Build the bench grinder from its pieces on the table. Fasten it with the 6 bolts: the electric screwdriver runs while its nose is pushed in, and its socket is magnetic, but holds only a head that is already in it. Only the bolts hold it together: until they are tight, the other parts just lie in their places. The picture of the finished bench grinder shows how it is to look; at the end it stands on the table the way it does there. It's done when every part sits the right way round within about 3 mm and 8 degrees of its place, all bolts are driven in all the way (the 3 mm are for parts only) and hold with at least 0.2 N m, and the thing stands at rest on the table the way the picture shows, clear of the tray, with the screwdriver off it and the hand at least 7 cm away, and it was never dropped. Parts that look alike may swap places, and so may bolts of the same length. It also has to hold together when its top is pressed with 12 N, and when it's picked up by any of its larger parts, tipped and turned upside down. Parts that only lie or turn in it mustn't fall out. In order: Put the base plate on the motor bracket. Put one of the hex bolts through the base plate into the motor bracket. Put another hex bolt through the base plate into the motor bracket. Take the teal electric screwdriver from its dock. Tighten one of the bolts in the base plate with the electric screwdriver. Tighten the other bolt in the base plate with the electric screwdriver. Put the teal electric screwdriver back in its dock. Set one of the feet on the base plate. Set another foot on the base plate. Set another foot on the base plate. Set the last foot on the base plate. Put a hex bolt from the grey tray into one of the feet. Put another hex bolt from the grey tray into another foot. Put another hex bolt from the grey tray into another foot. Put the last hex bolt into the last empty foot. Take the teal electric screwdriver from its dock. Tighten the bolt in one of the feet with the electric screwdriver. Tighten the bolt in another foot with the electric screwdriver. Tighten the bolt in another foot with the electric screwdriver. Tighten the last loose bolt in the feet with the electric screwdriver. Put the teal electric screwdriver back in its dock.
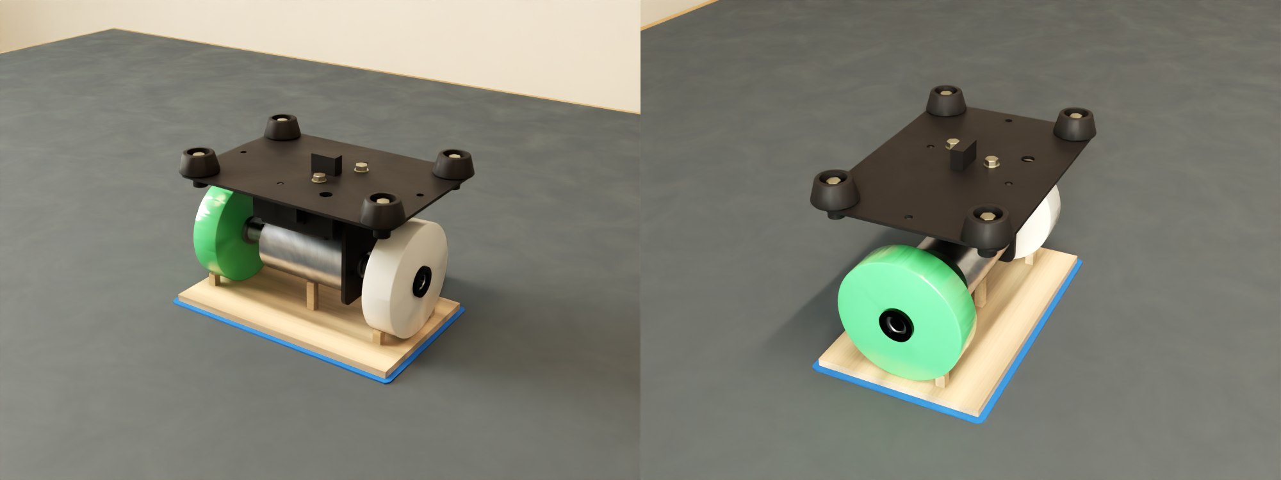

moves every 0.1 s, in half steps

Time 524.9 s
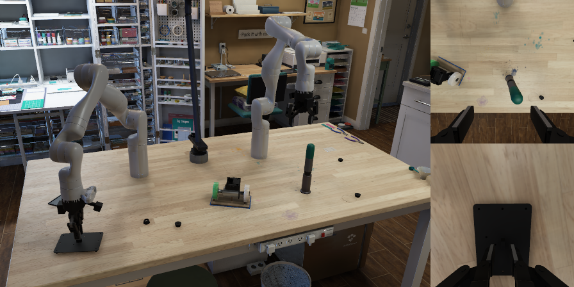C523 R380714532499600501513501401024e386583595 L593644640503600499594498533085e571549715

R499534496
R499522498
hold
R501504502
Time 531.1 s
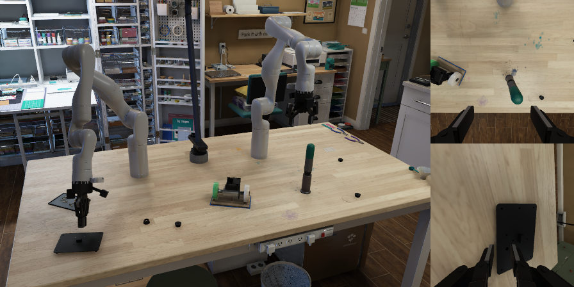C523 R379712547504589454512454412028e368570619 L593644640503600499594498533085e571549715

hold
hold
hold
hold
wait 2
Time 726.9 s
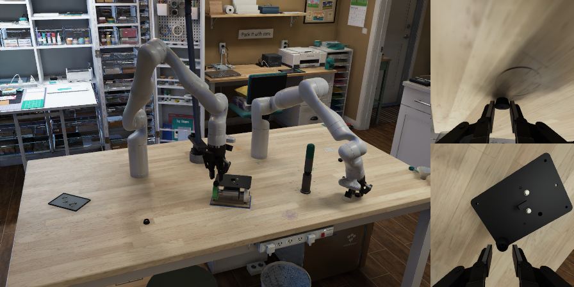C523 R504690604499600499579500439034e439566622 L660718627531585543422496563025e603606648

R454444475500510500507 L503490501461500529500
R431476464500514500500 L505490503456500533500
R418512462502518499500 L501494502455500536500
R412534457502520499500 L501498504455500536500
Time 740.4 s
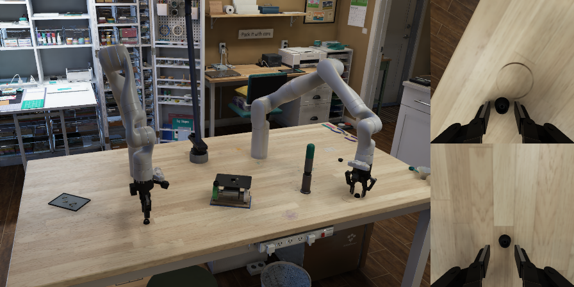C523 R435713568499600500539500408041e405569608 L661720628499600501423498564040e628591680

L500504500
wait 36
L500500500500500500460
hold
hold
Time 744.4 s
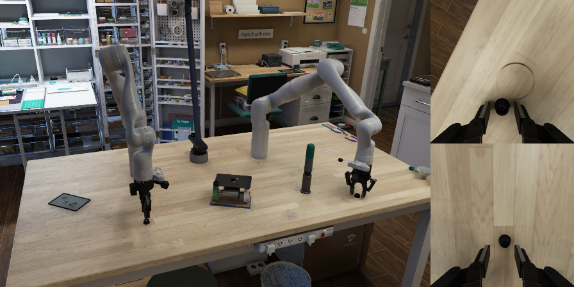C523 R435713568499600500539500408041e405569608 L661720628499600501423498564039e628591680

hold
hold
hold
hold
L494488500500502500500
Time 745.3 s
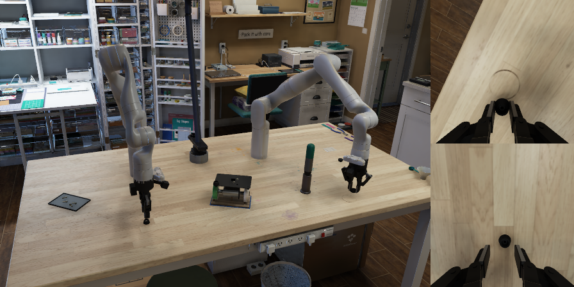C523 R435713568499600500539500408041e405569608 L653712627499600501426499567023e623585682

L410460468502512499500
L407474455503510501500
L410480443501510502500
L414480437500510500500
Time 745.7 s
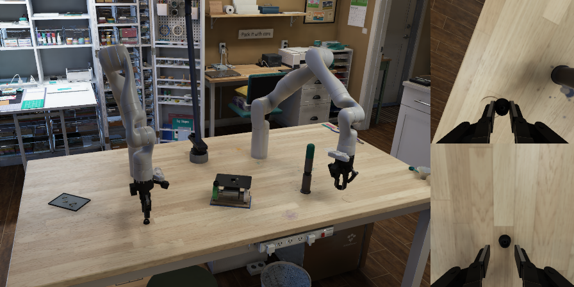C523 R435713568499600500539500408041e405569608 L635705618499600502431498573023e613579678

L414480436500512500500
L412482438500512500500
L412482443500510500500
L402482456500512500500
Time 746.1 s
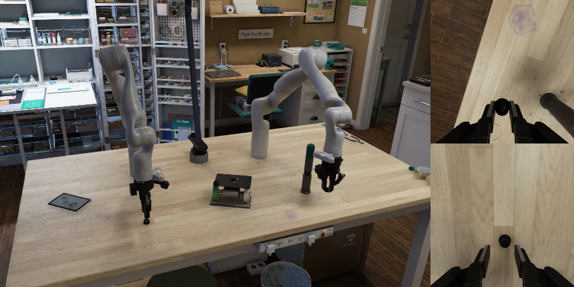C523 R435713568499600500539500408041e405569608 L619702607499600502437498577023e603579670

L396480473500512500500
L397476494500512500500
L399476512500512500500
L399478527500512500500
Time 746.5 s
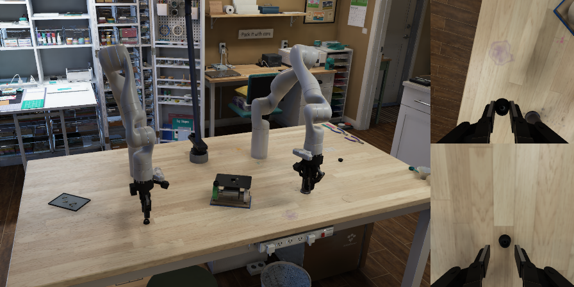C523 R435713568499600500539500408041e405569608 L598697603499600502443498582023e593574669

L400480537501512502500
L400482543501512502500
L401484551500512500500
L402484553500512500500
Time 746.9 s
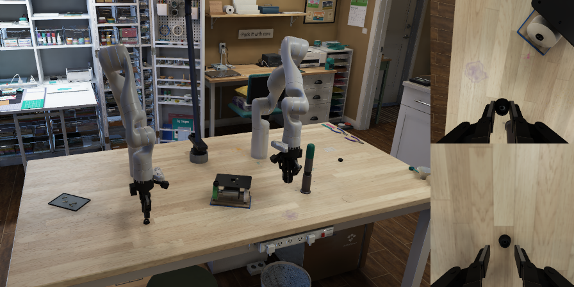C523 R435713568499600500539500408041e405569608 L574693612499600502452498588023e583567675

L405484550500510500500
L404482542501510502500
L400480537501512502500
L405490525500512500500
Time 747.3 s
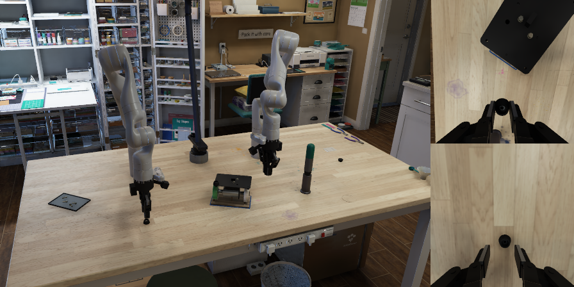C523 R435713568499600500539500408041e405569608 L554689621499600502459498591023e574562681

L410504515502512499500
L432516505502508499500
L454520500500506500500
L475516500
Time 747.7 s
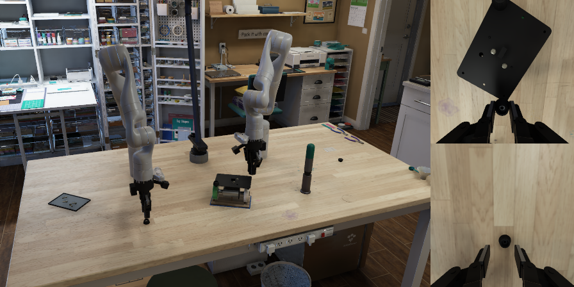C523 R435713568499600500539500408041e405569608 L539691623500600502465498594023e567562678

hold
hold
hold
hold
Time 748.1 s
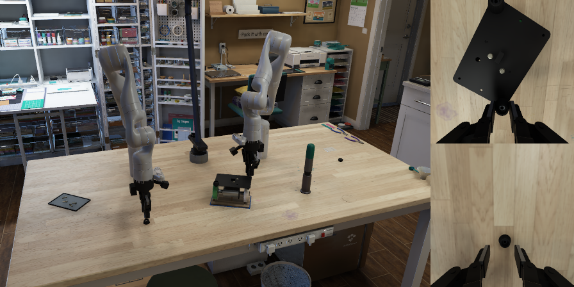C523 R435713568499600500539500408041e405569608 L538692623500600502465498594023e567563677

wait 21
L500504500
L500510500
L500516500
L500514500
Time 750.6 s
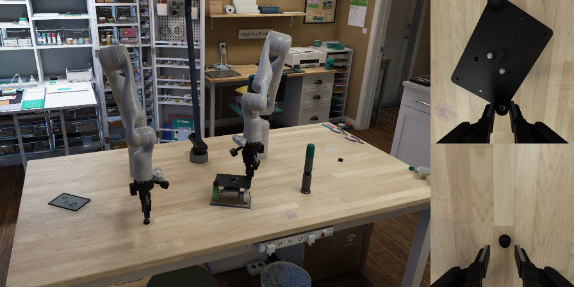C523 R435713568499600500539500408041e405569608 L538694623500600502465498594023e567564676

L500510500
hold
L500502500
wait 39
R501508497
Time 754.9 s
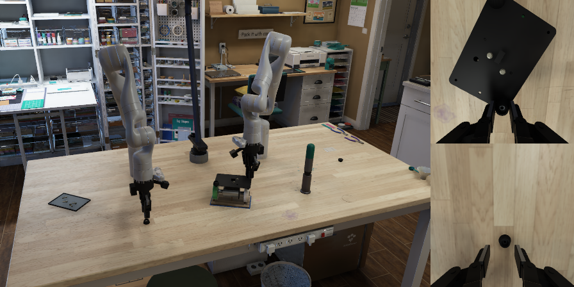C523 R435713568499600500539500408041e405569608 L538695623500600502465498594023e567564676

R502524493
R502536493
R503536495
R501524497
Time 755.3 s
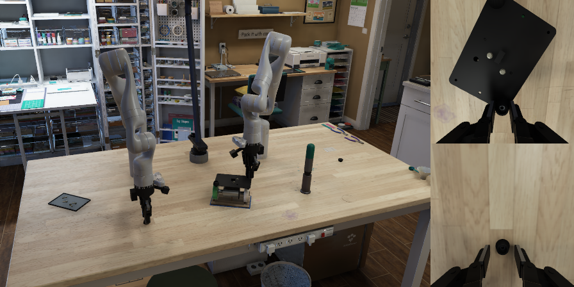C523 R436719567499600500539501408041e407573603 L538695623500600502465498594023e567564676

R500512500
hold
hold
hold
hold
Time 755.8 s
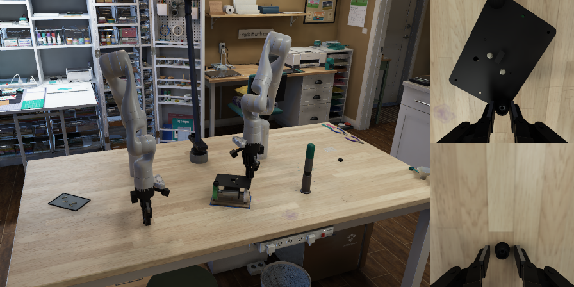C523 R436721567499600500539500408041e407574602 L538695623500600502465498594023e567564676

hold
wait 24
R500500500500500500460 L500502500500500500514
L500502500500500500511
hold
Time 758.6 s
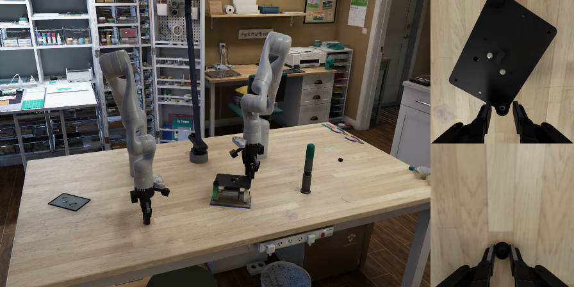C523 R436721567499600500539500408024e407574602 L538696623500600502465498594036e566564675

hold
R501498502 L500496500
R507482508500498500500 L498478501
R518460515500496500500 L501454504500498500500
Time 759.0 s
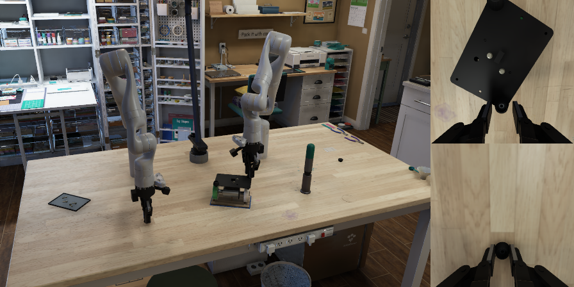C523 R436718568500600500540500408023e407573603 L538693623500600502465498594035e567563676

R537442528500492500500 L521438514503490495500
R552438544500488500500 L546440531505482490504
R570448555500484500500 L564464548507480489500
R579460562501482502500 L574492564507480489500
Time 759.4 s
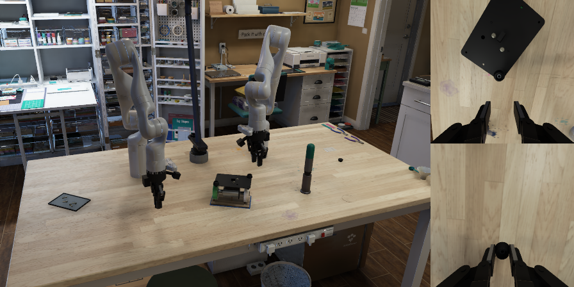C523 R449707578500600500548500412023e410565614 L548683631505600505454498589039e567558686

R582470570503482501500 L579510575509480489500
R582470570500482500500 L575512581507480489500
R584472569500482500500 L572512586507480489500
R589472572500482500500 L568510587507482489500
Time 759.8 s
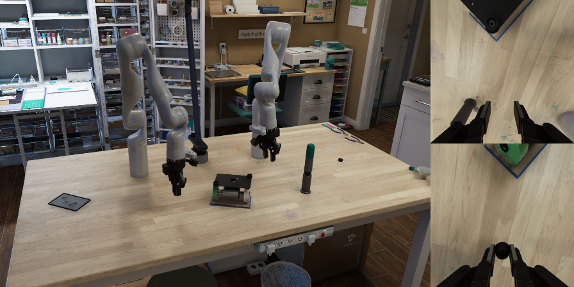C523 R466701593499600500560500420023e419561621 L563685648512599511442498581038e568554695

R589470572500482500500 L570508585507482489500
R587470573502482499500 L570508580510482491500
R587468568502482499500 L577508576510480491500
R586468564502482499500 L584510571510480491500
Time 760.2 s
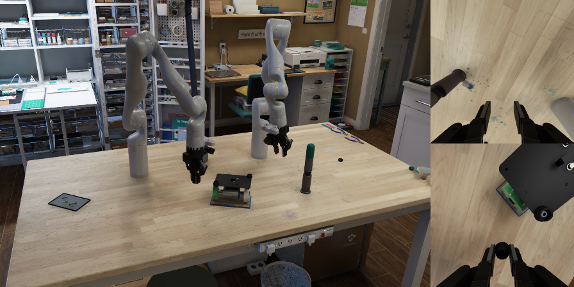C523 R485694608499600500569500428023e427560627 L579687664516597519431497572038e569552703

R586468564500482500500 L588516564510480491500
R583472568500482500500 L588518557510482491500
R578486565500484500500 L591516554510482492500
R569502557500486500500 L595514553510482492500
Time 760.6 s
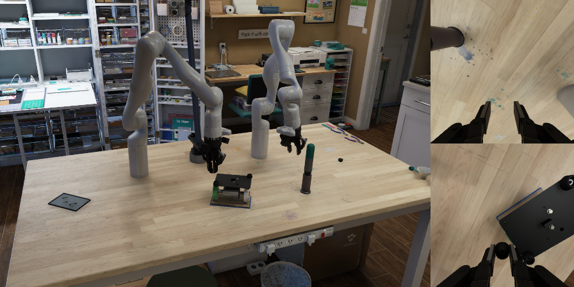C523 R502689621499600500578500437023e436560631 L598690676518594528422497562038e573552703

R550516543500490500500 L600512549510482492500
R531520525 L602512547510480492500
R514516510 L603510544510482492500
L598508544512482492500
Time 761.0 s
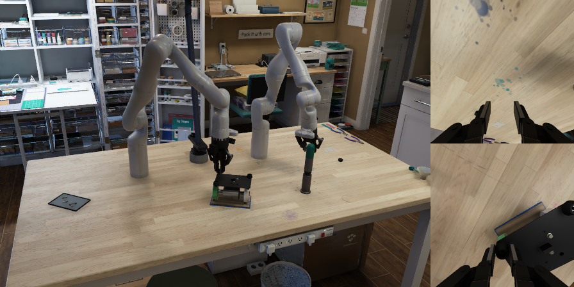C523 R508693626499600499579500439023e444563630 L619693686518591537414496550038e581555699

R500500500 L598512544512482492500
L598516544510482492500
L596516549511480494500
L593514552511482494500
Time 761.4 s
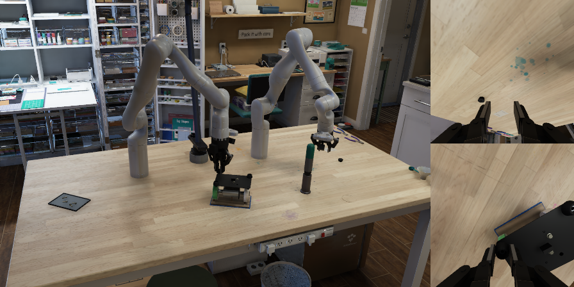C523 R508693626499600499579500439023e443563630 L636695695516588546408496539038e592560693

L592512556513482494500
L590510557513482494500
L589516559511482496500
L584524559511482496500
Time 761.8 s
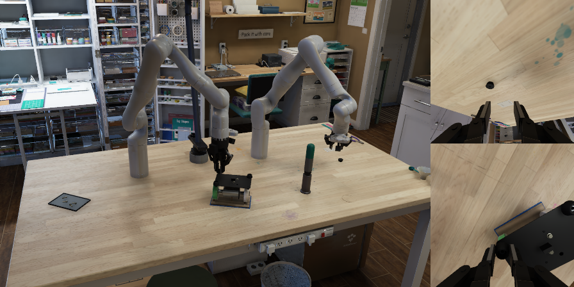C523 R508693626499600499579500439023e443563630 L657699708511582556403496524038e605568689

L573538550510484497500
L557548538508488498500
L537546528506490498500
L522536516506494498500
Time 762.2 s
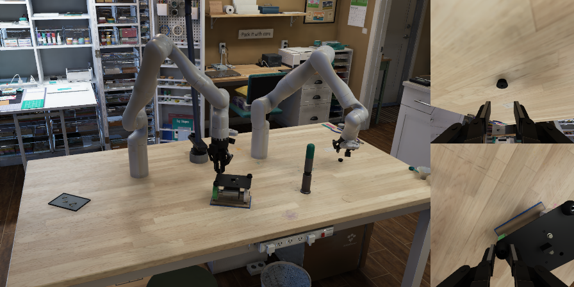C523 R508693626499600499579500439023e443563630 L667707716506579561401496516038e619579685

L510520505
L503508501
hold
hold
hold
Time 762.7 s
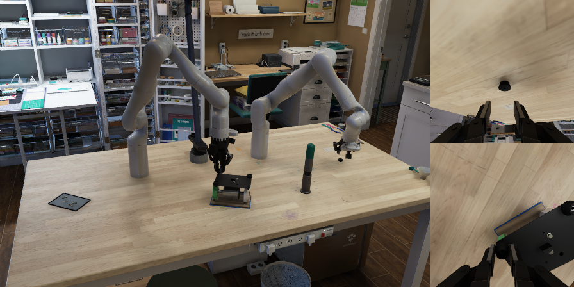C523 R508693626499600499579500439023e443563630 L669709717506578562401496515038e621582683

hold
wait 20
R500508500
R499514498
R498516501
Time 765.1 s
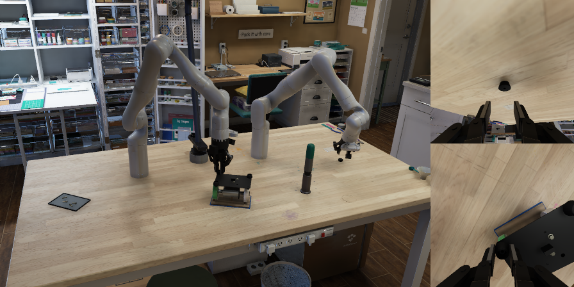C523 R508694626499600500579500439023e444564630 L669709716506578562401496515038e620582683

R500510500
R498506501
hold
R500500500
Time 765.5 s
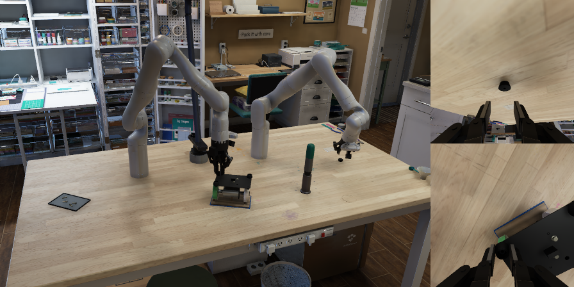C523 R508696626499600499579500439023e445564630 L669709716506578562401496515038e620582683

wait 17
L499508503
L496520506
L494532508
L494538508
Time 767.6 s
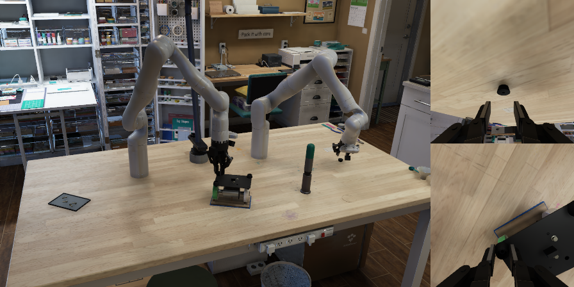C523 R508696626499600499579500439023e445564630 L668713717506578562401496515038e622584682

L496536506
L497528503
L502514499
L500506500
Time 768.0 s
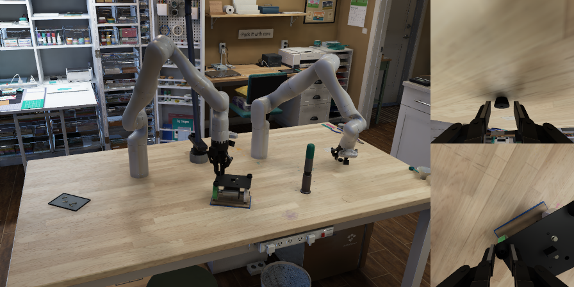C523 R508696626499600499579500439023e445564630 L668719718506578562401496515038e624587680

hold
hold
hold
hold
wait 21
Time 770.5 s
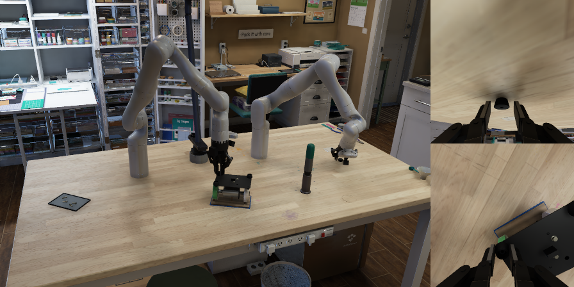C523 R508696626499600499579500439023e445564630 L668719718506578562401496515038e624587680

R500500500500498500515 L502500499500500500462
R500500500500498500511
L500500500
hold
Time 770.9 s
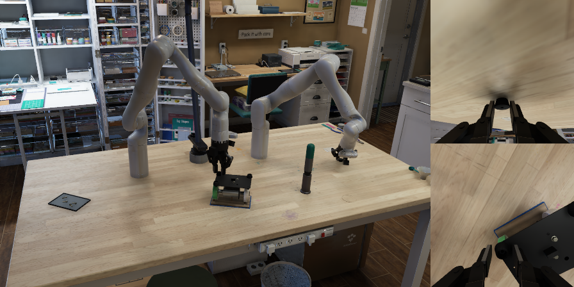C523 R508696626499600499580500440034e445564629 L668719718506578562401496515025e624587680

hold
hold
R500492500 L500498500496500499500
R500472500 L501496502485500501500
R489448499500504500500 L501492502472500505500
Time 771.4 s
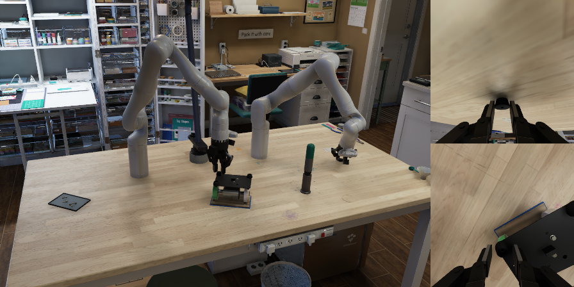C523 R508693626499600499580500440035e444563630 L668719718506581559401497515025e624585682

R465436495500512500500 L499488503460500507500
R437446489500518500477 L501488504452500507500
R417478485500518500500 L499492504449498506500
R409506486502516499500 L499496504449498506500
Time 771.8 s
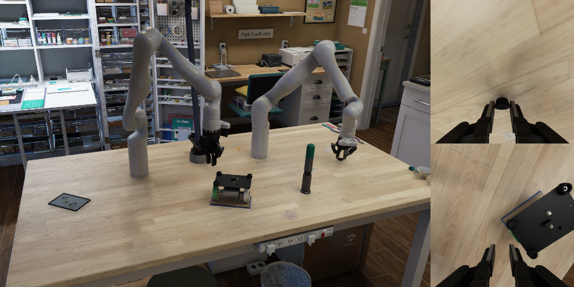C523 R496683624500600499573499432013e431556637 L668717719502595532401497516025e626574707

R409516486503516501500 L501498504452500507500
R412514487501514502500 L502500506452500507500
R412514487500514500500 L501500504452500507500
R412514487500512500500 L501500504454500507500
